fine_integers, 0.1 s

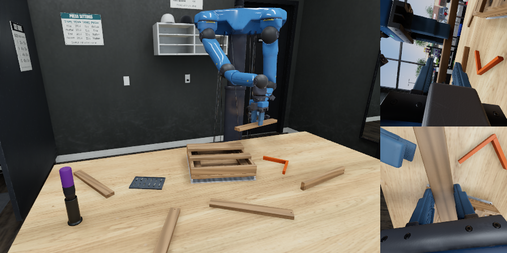R 566 135 967, -1 0 -100, 71 70 -1, 37. L 478 158 957, 98 18 -1, 0 -2 -100, 37. Base. Camera 1814 15 1317, -93 -19 -30, -20 98 -1
56619,13476,96658,-12090,-28933,53,3688,47835,15801,95683,-13109,10681,-10883,3682,0,0,0

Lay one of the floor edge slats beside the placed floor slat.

57064,10725,95689,-12927,-28568,66,2753,44800,14687,96926,-14136,10251,-11184,6982,-10,13,2
